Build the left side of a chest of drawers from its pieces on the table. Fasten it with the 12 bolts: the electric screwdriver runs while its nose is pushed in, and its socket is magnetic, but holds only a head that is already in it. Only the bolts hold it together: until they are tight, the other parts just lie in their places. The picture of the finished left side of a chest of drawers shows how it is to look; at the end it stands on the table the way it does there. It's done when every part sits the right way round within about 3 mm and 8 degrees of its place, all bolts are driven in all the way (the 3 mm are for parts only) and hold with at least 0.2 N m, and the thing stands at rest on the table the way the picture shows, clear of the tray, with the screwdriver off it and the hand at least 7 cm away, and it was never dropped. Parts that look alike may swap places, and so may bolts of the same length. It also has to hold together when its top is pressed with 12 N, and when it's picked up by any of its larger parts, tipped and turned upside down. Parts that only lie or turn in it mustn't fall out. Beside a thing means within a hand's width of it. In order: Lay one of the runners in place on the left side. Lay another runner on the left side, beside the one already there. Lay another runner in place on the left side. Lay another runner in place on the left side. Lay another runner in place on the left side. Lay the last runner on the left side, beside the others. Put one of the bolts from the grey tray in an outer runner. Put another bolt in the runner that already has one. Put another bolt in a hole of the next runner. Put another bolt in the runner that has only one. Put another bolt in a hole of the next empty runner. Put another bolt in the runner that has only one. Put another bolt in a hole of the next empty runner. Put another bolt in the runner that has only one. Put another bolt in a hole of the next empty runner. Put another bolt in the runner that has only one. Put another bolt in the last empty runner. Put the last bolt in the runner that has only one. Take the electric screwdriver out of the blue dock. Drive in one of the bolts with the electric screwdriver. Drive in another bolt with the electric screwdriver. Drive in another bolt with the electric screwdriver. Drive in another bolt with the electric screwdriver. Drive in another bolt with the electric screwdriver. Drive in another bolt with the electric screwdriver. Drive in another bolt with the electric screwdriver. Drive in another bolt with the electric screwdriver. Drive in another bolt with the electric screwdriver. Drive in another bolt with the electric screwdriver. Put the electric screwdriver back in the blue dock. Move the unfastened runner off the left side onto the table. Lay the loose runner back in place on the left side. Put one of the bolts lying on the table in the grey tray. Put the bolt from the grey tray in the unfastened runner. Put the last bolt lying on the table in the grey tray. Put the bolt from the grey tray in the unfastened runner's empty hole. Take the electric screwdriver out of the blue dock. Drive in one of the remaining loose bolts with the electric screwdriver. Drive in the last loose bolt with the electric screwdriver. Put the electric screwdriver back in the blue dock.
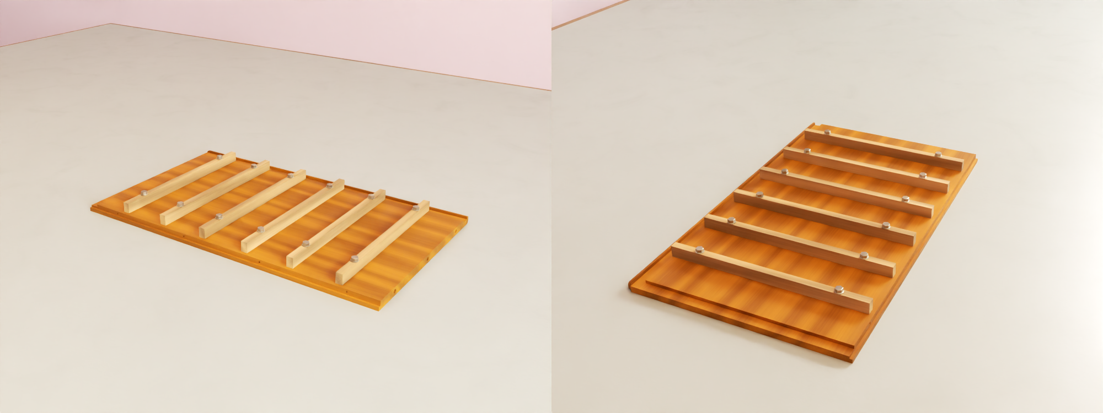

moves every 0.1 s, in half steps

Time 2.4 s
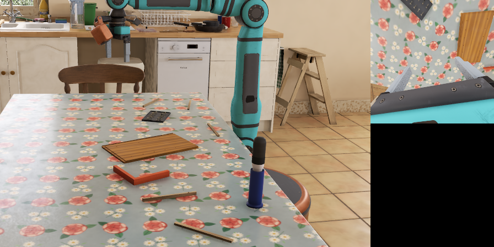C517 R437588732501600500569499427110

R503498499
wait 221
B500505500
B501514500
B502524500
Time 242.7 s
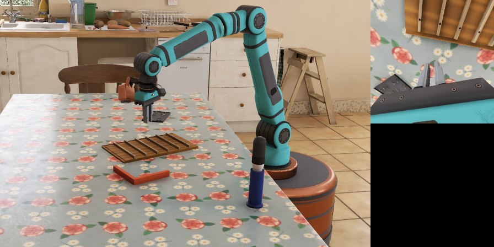C517 R469647721498600509448507415012

R517502654523474534500
R516502653522474536500
R515500650521474537500
R515498647518474538500
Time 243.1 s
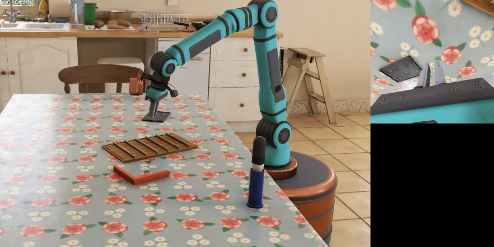C517 R471647742481597518457508410012

R515494647518474538500
R516494646516474539500
R517494647516474539500
R518496642513476539500
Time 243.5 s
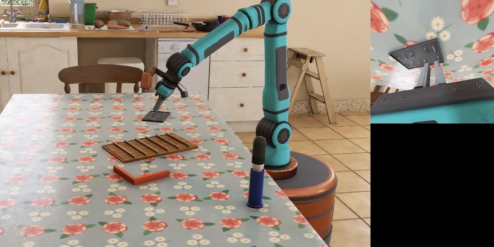C517 R474647768457587523470510405012

R517494632512478536500
R515494614508480531500
R513494591507484526500
R508496565504488519500
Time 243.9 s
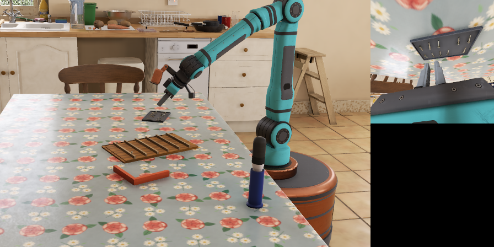C517 R476647787440577521479511403012

R507496538
hold
hold
hold
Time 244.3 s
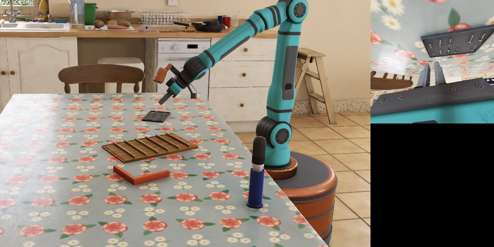C517 R477646792435574520481511402012

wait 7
R506506499
R511520498
R519536496
R522548495500498500500
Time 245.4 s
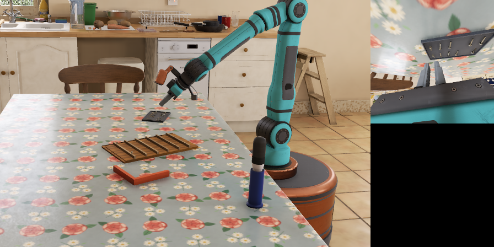C517 R478648792435574520481511402012

R520548494
R514542497
R508528498
hold
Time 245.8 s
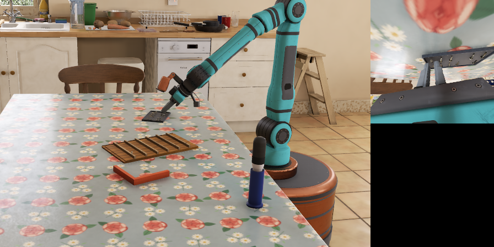C517 R481656791435573520482511402012

hold
R503500499
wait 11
R503496499
R504496498
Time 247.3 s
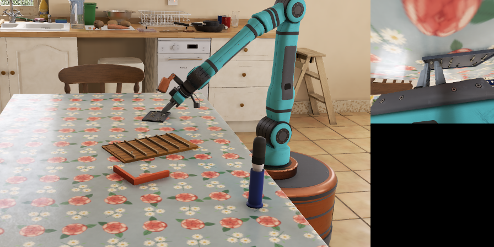C517 R481657791435573520482511402013

hold
R504498498
R503500499
R503502499
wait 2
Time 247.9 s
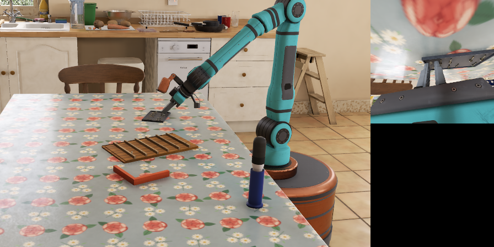C517 R481657790435573520482511402013

hold
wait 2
R503500499500500500497
hold
hold
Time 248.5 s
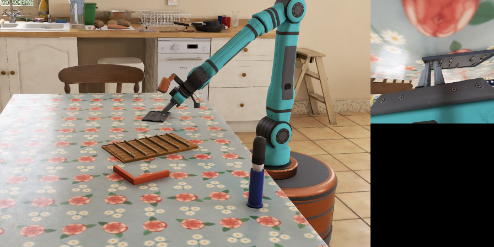C517 R481657790435573520482511402009

R503500499498500499497
hold
hold
hold
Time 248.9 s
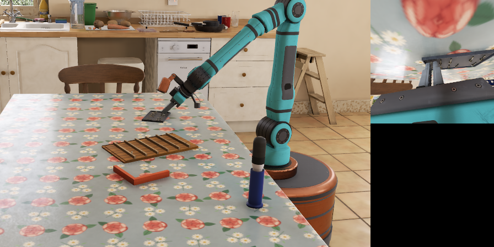C517 R481657790435573520482511402006

hold
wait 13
R502490501499500494500
R504472498499502487500
R499456480495508475500
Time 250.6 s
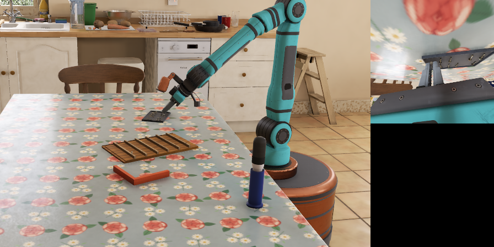C517 R481655790438576520482511402006

R490448453492514464500
R478456419489520455500
R469472392487524454500
R465484373485528453500
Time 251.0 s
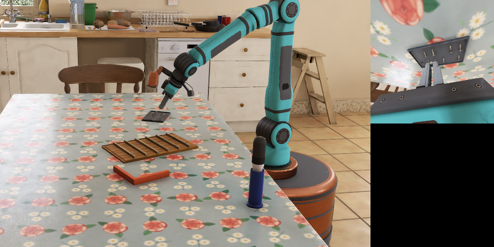C517 R478649778458589520474510404006

R465490366484532454500
R464490360482532455500
R464490360480532456500
R462490359477534459500
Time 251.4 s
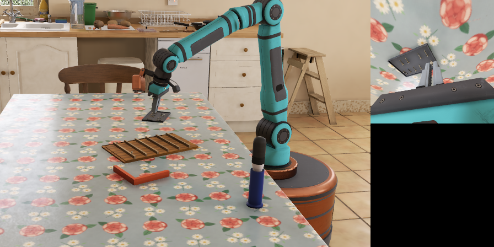C517 R472647759481597517462509408006

R460492360475534458500
R460492360473534461500
R458492359471534460500
R459492357469534463500
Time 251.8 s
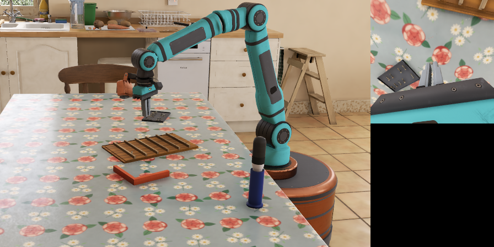C517 R465646734507600503445506417006

R457488356469536463500
R458488354465536466500
R458488354464536467500
R457490353463536469500
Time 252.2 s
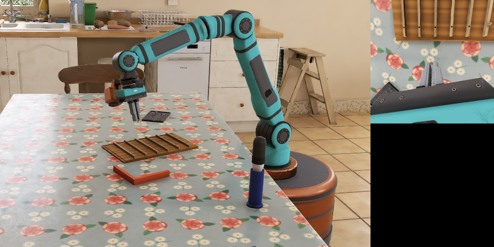C517 R458644714522596485433503426006

R455490352462536471500
R460498362465534473500
R469510378469530478500
R484524406476522485500
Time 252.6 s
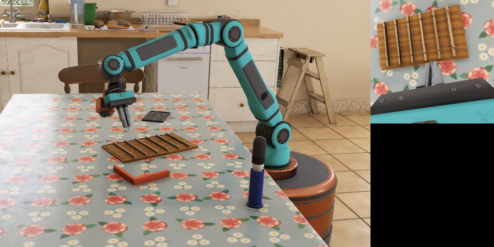C517 R451644690531587461420501440006

R495536437
R501534465492508497500
hold
hold
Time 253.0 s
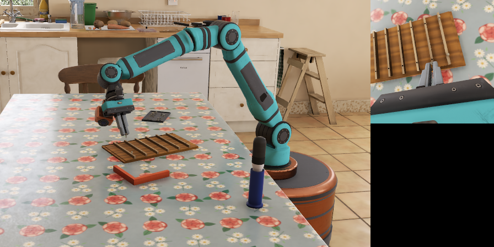C517 R450649684531584455417500444006

hold
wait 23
R504498498
R506498494
R509500489
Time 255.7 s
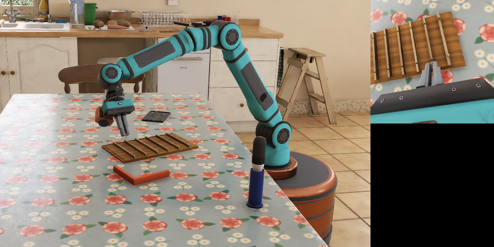C517 R450650684531584455417500444006

R510500488
R509502487
R508504488
R506504490
